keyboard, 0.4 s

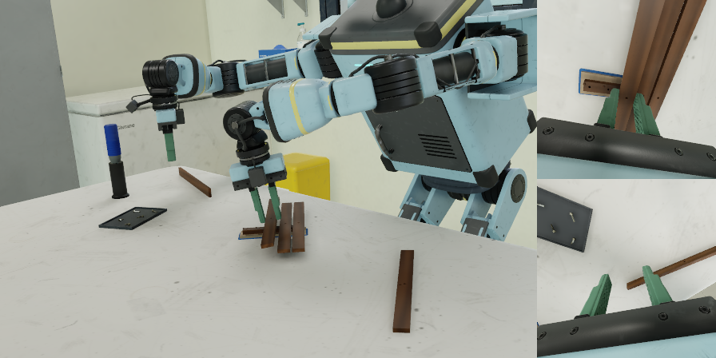R -280 331 1659, 1 100 1, -16 -1 99, 48. L -31 410 1319, 16 99 0, 98 -16 -5, 23. Base. Camera 453, -2 24 97, 100 8 0

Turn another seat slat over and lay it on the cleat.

L> f7 l1 x23
